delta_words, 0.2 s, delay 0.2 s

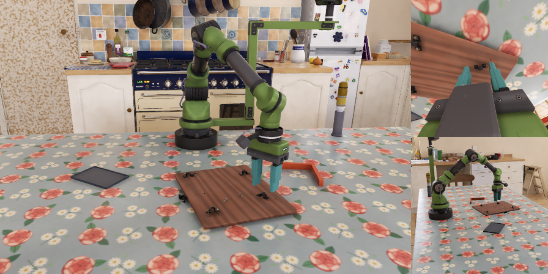R 161 385 802, 0 100 0, 73 0 -69, 44. Camera 433, 0 31 95, 100 -1 0

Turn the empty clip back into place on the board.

R left 3 down 11 near 3 tipaway 0
